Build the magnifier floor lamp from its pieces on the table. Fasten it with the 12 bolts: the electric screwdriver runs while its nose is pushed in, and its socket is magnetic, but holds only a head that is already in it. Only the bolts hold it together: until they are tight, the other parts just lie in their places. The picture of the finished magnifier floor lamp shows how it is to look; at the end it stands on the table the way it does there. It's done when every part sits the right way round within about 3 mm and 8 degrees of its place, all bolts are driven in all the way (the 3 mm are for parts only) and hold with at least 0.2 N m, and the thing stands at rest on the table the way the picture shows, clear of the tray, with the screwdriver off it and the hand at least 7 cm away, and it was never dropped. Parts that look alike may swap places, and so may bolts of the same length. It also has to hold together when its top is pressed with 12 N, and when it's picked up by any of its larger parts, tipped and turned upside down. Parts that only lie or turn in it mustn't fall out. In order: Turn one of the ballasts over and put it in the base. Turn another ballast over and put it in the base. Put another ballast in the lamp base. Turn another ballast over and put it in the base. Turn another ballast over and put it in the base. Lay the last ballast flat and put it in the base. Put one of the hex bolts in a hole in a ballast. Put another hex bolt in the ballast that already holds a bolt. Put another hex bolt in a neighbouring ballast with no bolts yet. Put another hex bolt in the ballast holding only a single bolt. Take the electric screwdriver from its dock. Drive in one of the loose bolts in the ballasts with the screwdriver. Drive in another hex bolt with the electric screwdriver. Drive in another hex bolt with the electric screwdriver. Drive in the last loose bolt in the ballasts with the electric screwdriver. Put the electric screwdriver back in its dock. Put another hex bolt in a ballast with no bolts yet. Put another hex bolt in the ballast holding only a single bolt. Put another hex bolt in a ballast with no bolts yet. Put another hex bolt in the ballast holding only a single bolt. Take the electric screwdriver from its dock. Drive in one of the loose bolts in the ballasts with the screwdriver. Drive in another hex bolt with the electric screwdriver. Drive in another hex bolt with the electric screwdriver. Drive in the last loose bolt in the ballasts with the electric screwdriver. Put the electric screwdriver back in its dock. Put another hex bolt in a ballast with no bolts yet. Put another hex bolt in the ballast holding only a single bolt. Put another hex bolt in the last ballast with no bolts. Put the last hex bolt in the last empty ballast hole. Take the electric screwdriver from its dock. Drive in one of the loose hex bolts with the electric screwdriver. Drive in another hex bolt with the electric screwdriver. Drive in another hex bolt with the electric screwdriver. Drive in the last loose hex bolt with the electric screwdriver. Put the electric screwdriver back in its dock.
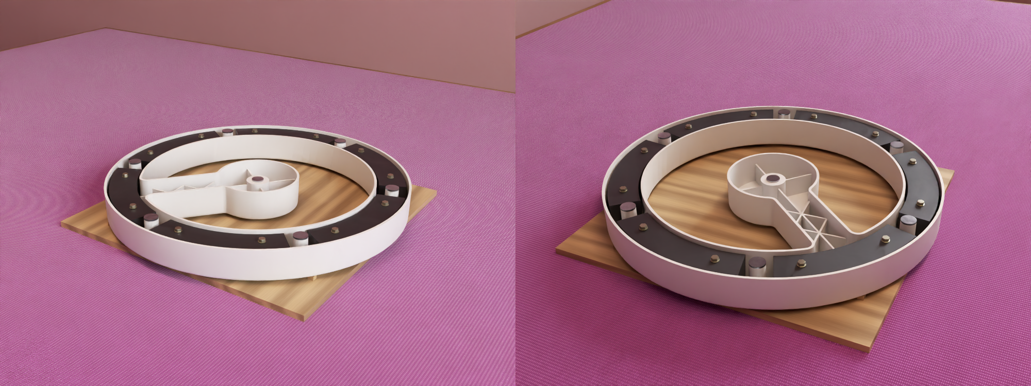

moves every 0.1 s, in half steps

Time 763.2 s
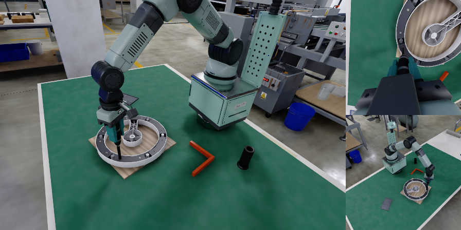C536 R459614373500600500539500592029e509504413

R502508501
hold
hold
R500508500
hold
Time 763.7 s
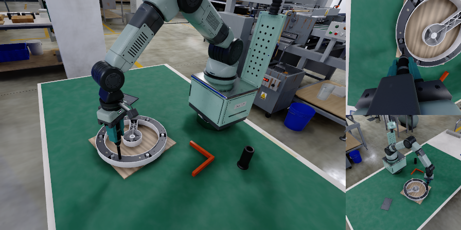C536 R459614373500600500539500592029e509504413

hold
hold
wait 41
R502504501
R502500501
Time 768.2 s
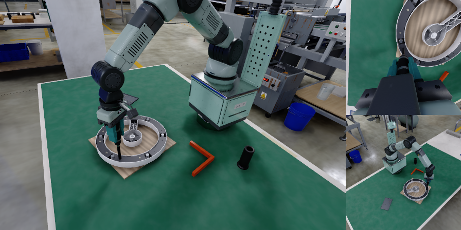C536 R460614373500600500539500592029e509504413

R502494501
R506486502
R516474502
R533462501
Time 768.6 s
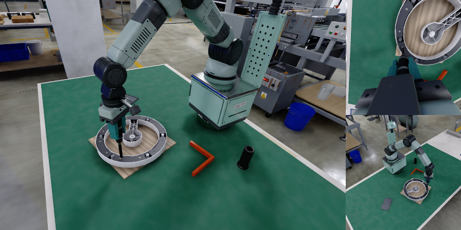C536 R462610374500600500539500592029e511501414

R551462501
R569464504
R583466505
R594468504
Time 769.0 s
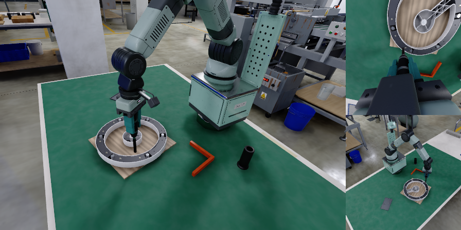C536 R477603374500600500539500592029e520492416

R600470506
R598470506
R596472505
R596474505
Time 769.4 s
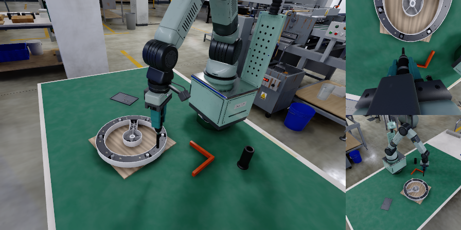C536 R499597375500600500539500592029e534482420

R598478506
R596480505
R600482506
R598484506
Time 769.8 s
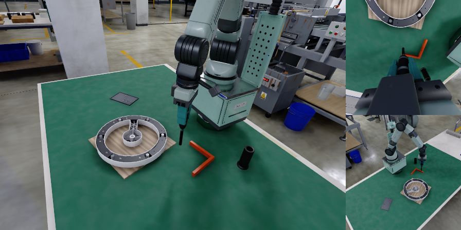C536 R520593376500600500539500592029e546475425

R600484504
R598484506
R598488506
R602492505
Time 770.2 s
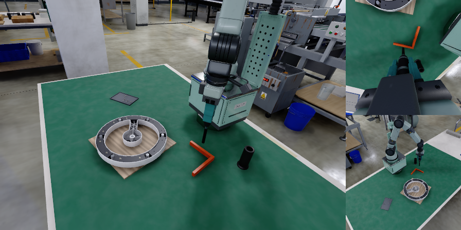C536 R541591377500600500539500592029e556472430

R600494504
R597494503
R602498505500498500500
R602500505
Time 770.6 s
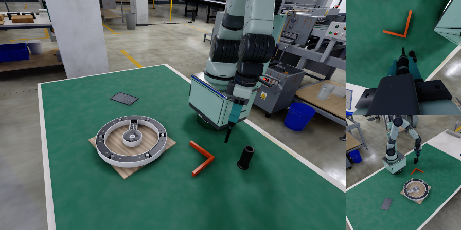C536 R562590378499600500539500592029e563470432

R600502504500500500500
R596506505
R580512503
R563518503
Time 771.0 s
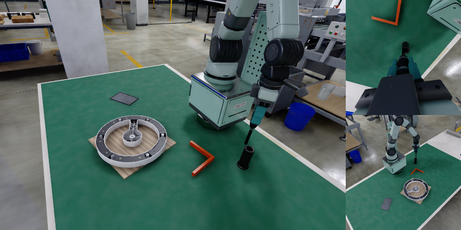C536 R581592379499600500539500592029e570471431

R542522502e509510476
R525524501
R508518501
R502512501
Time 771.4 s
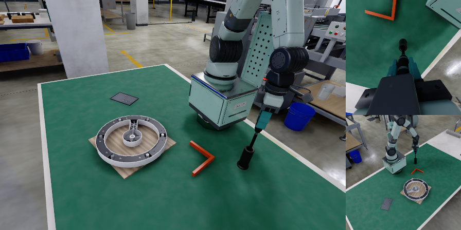C536 R586597379500600500539500592029e572473426

hold
hold
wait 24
R500500500
R500506500
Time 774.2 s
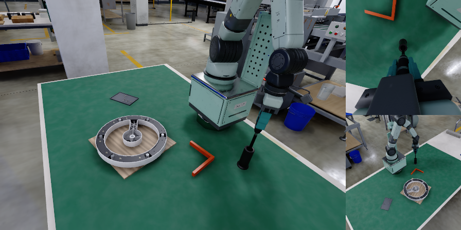C536 R586597379500600500539500592029e572473426

R500516500
R500530500
R500542500
R501548498
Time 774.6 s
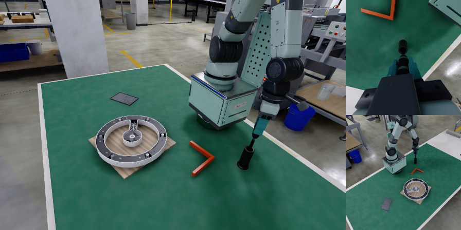C536 R586605379500600500539500592029e573475421

R501552498
R500550500
R500548500
R500540500
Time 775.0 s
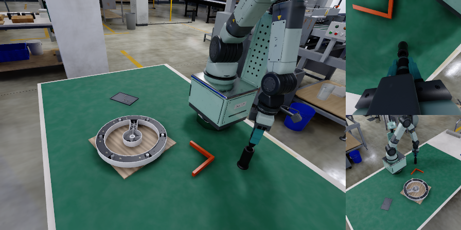C536 R586616379500600500539500592029e576481411

R500532500
R498522499
R498516499
R500508500
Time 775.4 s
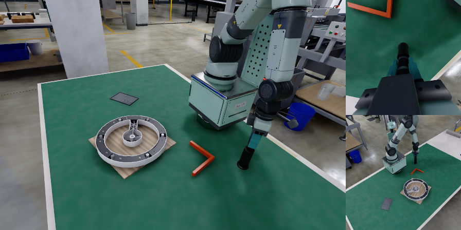C536 R586621379500600500539500592029e577485407

R500504500
R500502500
hold
hold
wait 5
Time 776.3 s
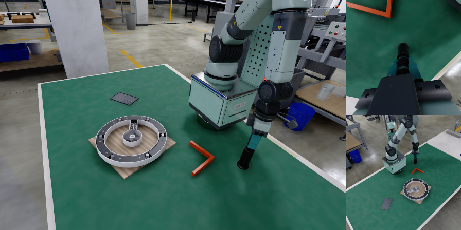C536 R586621379500600500539500592029e578486406

R500500500500500500526
hold
hold
hold
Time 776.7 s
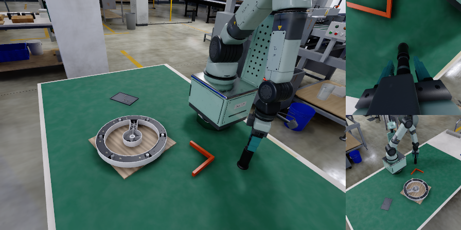C536 R586621379500600500539500592055e578486406

hold
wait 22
R500494500
R500484500
R500468500
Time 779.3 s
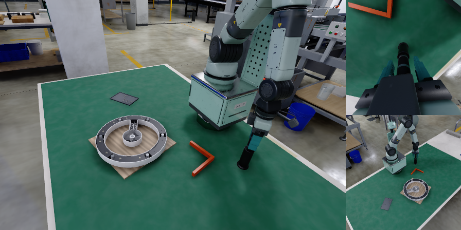C536 R586619379500600500539500592055e577485407

R499452502
R499434502
R500422500
R501414498
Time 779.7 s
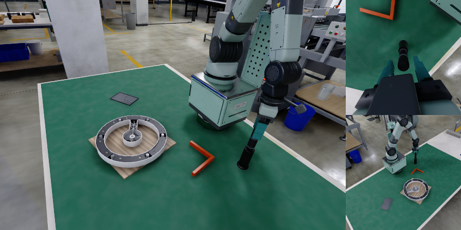C536 R586604379500600499539501592055e574477419

R501416498
R493424502501504498500
R482434504499508496503
R460456505498512495500
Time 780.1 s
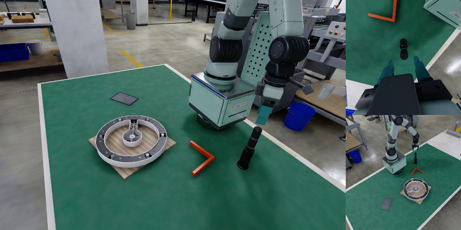C536 R583589380502600499542500591058e570470433

R440478508496518492496
R421500514493524489500
R408516518492528487491
R403524522492530487500
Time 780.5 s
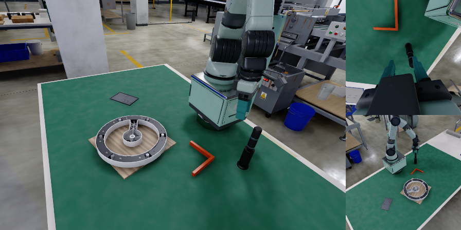C536 R566589383509599493558500581049e564468439

R399524525491530488500
R402524529489528490500
R406524532489526490497
R405524534491526490500
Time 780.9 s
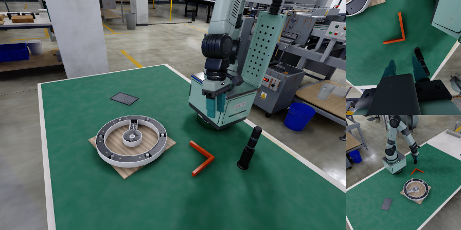C536 R545594389516597483574500567046e555468439

R406524536490526492500
R409526539489526494500
R410526544488524493496
R411526546488524493500e423518519
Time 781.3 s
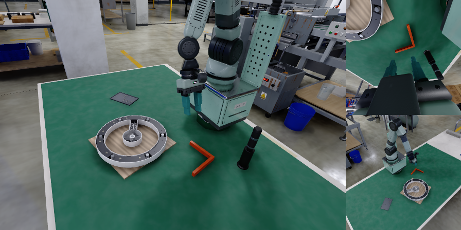C536 R525600398517594472585500552042e542471440

R410526550489524494500
R411528551489524494500
R415526552489524496497
R416526557489526496507
